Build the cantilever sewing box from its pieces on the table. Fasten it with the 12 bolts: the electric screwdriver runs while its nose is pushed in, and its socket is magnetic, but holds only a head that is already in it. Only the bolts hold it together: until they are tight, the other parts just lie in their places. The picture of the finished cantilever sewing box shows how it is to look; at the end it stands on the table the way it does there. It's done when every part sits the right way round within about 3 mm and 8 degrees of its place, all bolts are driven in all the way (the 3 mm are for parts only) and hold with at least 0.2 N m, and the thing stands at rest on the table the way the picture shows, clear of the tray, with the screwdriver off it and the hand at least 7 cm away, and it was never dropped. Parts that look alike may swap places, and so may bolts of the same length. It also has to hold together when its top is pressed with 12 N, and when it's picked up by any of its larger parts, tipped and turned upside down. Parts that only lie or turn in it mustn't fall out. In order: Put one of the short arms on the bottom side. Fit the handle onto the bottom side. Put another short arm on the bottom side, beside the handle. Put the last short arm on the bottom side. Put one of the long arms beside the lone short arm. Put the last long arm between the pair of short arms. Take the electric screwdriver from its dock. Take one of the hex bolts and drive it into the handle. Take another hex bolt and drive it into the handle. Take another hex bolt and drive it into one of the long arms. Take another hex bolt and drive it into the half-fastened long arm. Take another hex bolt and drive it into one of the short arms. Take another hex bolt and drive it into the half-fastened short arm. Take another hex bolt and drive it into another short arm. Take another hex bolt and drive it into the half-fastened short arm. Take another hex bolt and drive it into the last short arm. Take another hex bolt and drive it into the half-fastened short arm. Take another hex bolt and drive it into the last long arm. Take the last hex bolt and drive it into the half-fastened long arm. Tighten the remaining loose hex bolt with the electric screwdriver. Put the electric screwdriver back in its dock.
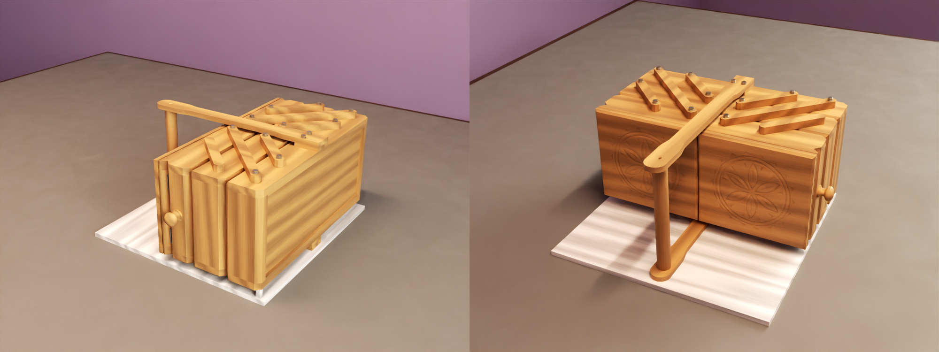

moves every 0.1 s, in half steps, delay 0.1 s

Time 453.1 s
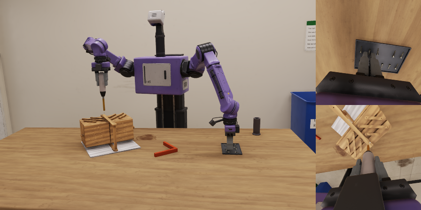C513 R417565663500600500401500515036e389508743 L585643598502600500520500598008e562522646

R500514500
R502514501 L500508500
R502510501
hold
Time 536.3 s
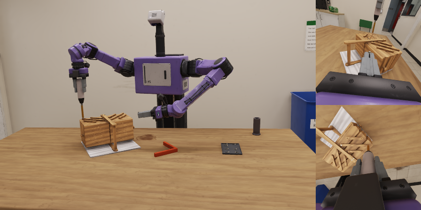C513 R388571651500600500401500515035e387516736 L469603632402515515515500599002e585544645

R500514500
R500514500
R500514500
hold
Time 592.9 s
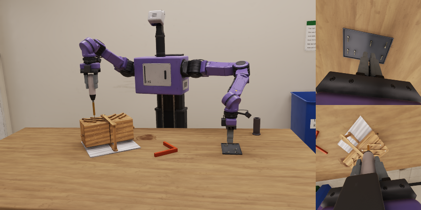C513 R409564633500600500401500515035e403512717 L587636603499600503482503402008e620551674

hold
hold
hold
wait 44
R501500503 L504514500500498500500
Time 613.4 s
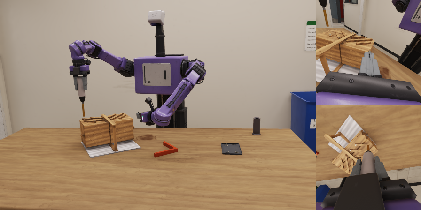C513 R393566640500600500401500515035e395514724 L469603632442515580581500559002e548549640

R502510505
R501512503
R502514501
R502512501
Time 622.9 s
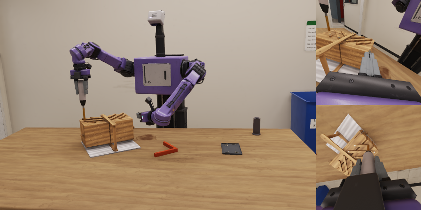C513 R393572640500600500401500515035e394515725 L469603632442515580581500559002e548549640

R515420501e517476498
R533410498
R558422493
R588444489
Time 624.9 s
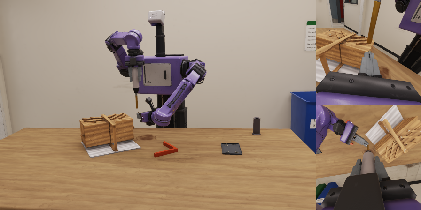C513 R469556631500600500401500515035e433505707 L469603632442515580581500559002e548549640

hold
hold
hold
hold
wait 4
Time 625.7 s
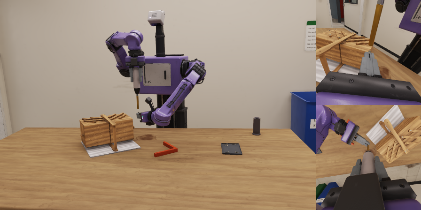C513 R469557630500600500401500515035e433505707 L469603632442515580581500559002e548549640

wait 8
R500500504
R501504507
R500508509
R501510507
R498512504
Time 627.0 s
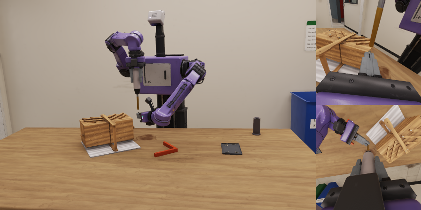C513 R469558631500600500401500515035e433504707 L469603632442515580581500559002e548549640

R499512502
R499514502 L500498500
R499512502
R499510502
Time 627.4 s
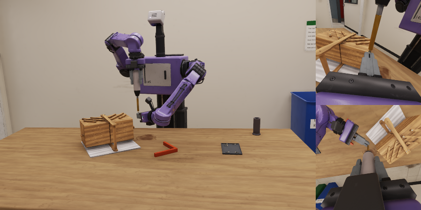C513 R469560631500600500401500515035e432505707 L469603632442515580581500559002e548549640

hold
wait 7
R500500500
R499498497
hold
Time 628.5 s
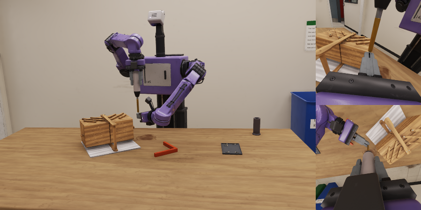C513 R469561631501600500401500515035e432505707 L469603632442516580581500559002e548549640

hold
R500500500
R501500503
hold
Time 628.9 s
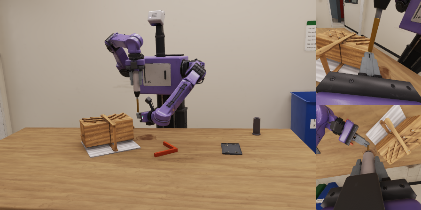C513 R469561631501600500401501515035e432505707 L469603632442515580581500559002e548549640

hold
R499500502
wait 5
R499502502
R499510502
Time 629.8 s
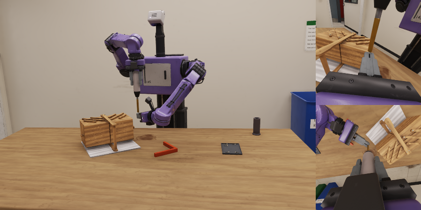C513 R469561631501600500401501515035e431505707 L469603632442516580581500559002e548549640

R500516500
hold
hold
hold
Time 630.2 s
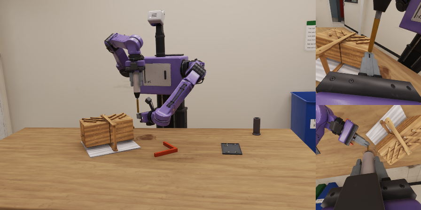C513 R469563631501600500401501515035e431505707 L469603632442516580581500559002e548549640

R501504503
R501498503
R501492503
Re496504498
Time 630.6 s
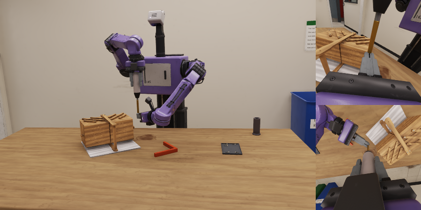C513 R469563631501600500401501515035e431505707 L469603632442516580581500559001e548549640

hold
R500498500
hold
hold
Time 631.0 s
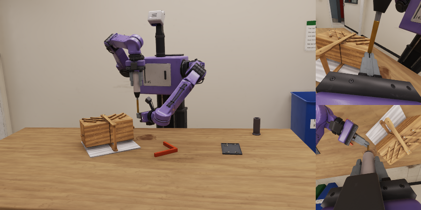C513 R469562631501600500401501515035e431506707 L469603632442515580581500559001e548549640

hold
hold
hold
hold
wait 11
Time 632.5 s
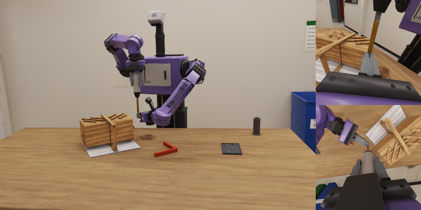C513 R469562631501600500401501515035e431506707 L469603632442515580581500559001e548549640

hold
hold
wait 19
L501500503500500500514
L501500503500500500513
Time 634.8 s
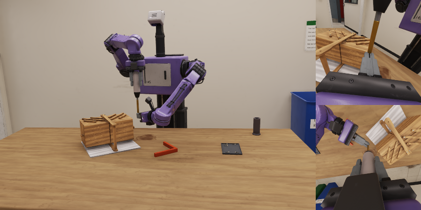C513 R469562631501600500401501515035e431506707 L469603632442515580581500559009e548549640

hold
L500500500
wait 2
R499496502 L503500499
R496488503 L509498491
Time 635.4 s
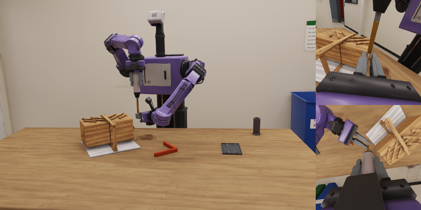C513 R469562631500600500401500515035e431506707 L469603632442515580581500559014e548549640

R485480506 L520496481497502501500
R459476516 L543500471490510506500
R428478527 L570506468482520513500
R397484537 L596518475470534522500
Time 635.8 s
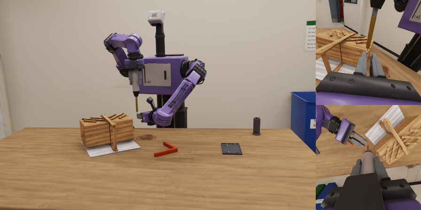C513 R467560632500600500401500515035e430505708 L471603630443516580582502558014e549550640

R380490544e412486552 L615526486458546527500
R372496546 L624534495450554532500
R372496546 L629536498447558535500
R371498548 L632540497446560536500
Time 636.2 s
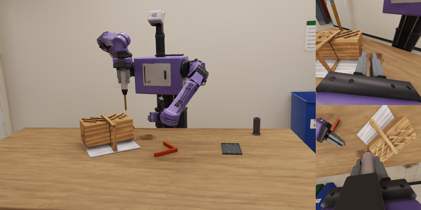C513 R449559638501600499401501515035e417502716 L488606626458526587590523537014e552551640

R371498548e422510562 L634542496446562536500
R371498548 L634542493446562536500
R369498547 L632540492446562536500
R369498547e435520560 L630540491446560536500
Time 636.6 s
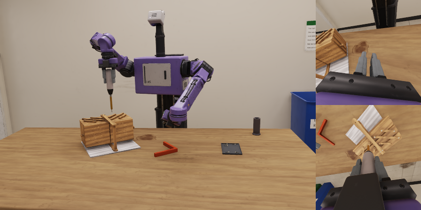C513 R428559645501600500401501515035e404503726 L509613625478546586588547497014e559546640

R372498546 L631540490444560535500
R385506544 L630540487444560535500
R402516538 L628538483444562535500
R431524526 L624538481444562535500
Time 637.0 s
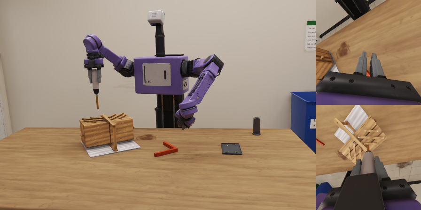C513 R406559653501600500401501515035e392507737 L532621623494570571567555450014e579538644

R462524516 L621538482444560535500e636504561
R483518507 L621538482446560536500
L619538483446560536494
L619536483444560535500
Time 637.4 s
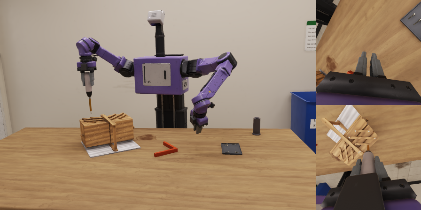C513 R399563656501600500401501515035e390509739 L552627620498588548534545418014e601539655

L617534482444560535500
L614532483445558534500
L609532484448556533500
R502496501 L591528488456548526500
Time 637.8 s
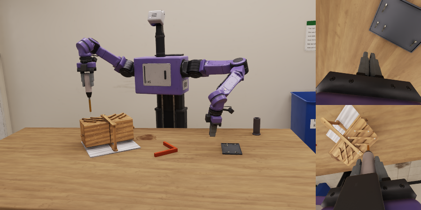C513 R399564656500600500401500515035e390509739 L570632618490597521497520402007e621552676

L568520492466536520500
L542512494478522511500
hold
hold
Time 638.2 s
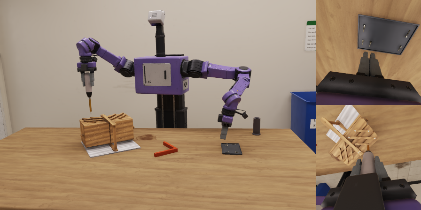C513 R399563656500600500401500515035e390509740 L581635616481598506478502403007e625561687

hold
L502500501
hold
hold
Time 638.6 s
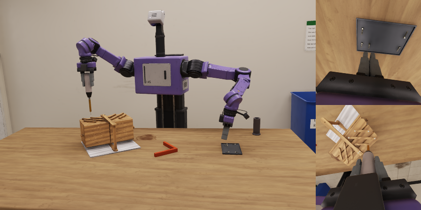C513 R399564656500600500401500515035e390509740 L582635616481598505476500403007e625562688

hold
hold
hold
hold
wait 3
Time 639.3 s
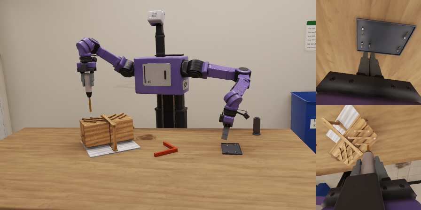C513 R399564656500600500401500515035e390509740 L582635616481598505476500403007e626562688

hold
hold
hold
hold
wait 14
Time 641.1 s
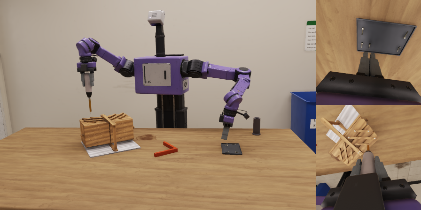C513 R399564656500600500401500515035e390509740 L582635616481598505476500403007e625562688

hold
hold
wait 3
L500506500
R503502504 L500526500500496500500
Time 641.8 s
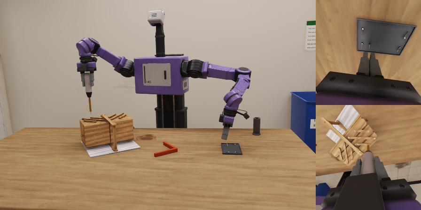C513 R399564656500600500401500515035e390509740 L582635616481598505476500403007e625562688

R503506506 L500546500500492500500
R502510505 L502548501
R503512504 L502538501
R502514501e492512498 L502528501
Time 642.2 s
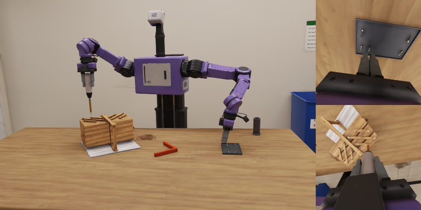C513 R399565656500600500401500515035e389509740 L582642616481598504479500402007e625560686

R502514501 L500522500500500500503
R499514502 L500514500500500500503
R499512502
R499510502
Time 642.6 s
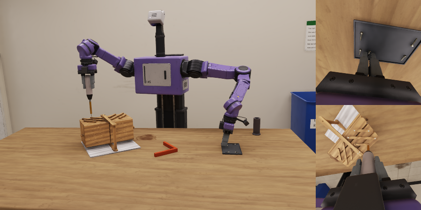C513 R399567656500600500401500515035e388511740 L582645616481598505479501402009e624559684

hold
L502500501
L504502500500500500503
L507502499499500497503
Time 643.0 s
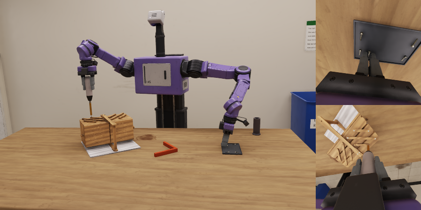C513 R399569656501600500401501515035e388511740 L582645616481598504479500402009e624559684

R502496501 L508502498498500492496
L507504499496500482500
L504504500496500475500
L504504500496500475500
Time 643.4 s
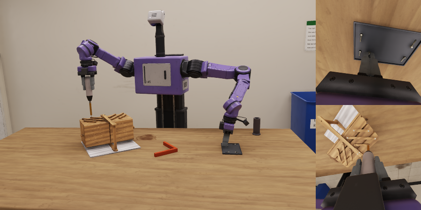C513 R399569656500600500401501515035e388511740 L582645616487599503479500402003e624558683

L503504499494500481500
L502502501497500489500
L502502501498500495500
hold
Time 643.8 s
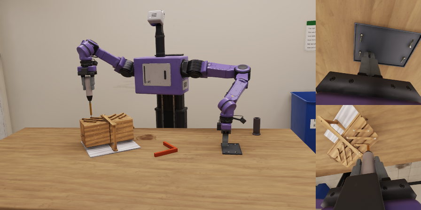C513 R399569656501600500401501515035e388511740 L583646616497600501479500402003e624557682

hold
hold
L500500500500500500495
hold
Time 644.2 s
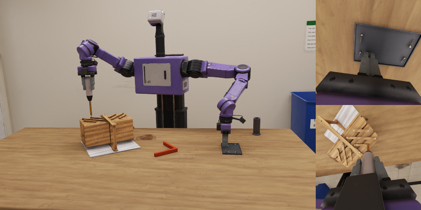C513 R399569656500600500401500515035e388511740 L583646616498600501479500402004e623557682

hold
hold
hold
hold
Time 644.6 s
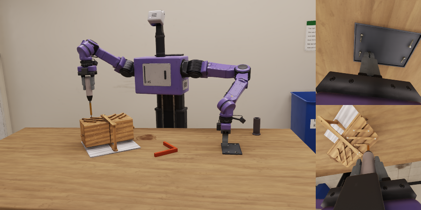C513 R399569656500600500401500515035e388511740 L583646616498600501479500402002e623557682

hold
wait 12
R500500500
R500502500
R500506500
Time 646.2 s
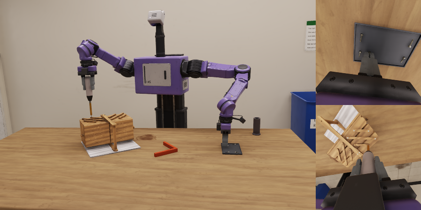C513 R399569656500600500401500515035e388511740 L583646616498600501479500402002e623557682

R500508500
R502508501
hold
hold
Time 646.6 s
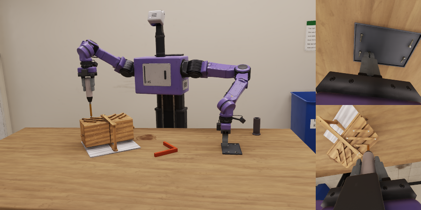C513 R399570656500600500401500515035e388512740 L583646616498600501479500402002e623557682

hold
hold
hold
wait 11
L500494500
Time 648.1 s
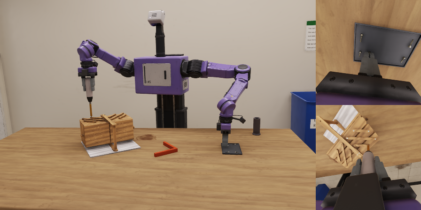C513 R399570656500600500401500515035e388512740 L583646616498600501479500402002e623557682

R500502500 L499482502
R499504502 L489466503505494496500
R499508502 L471454507514484492500
R499510502 L447452510522472485500
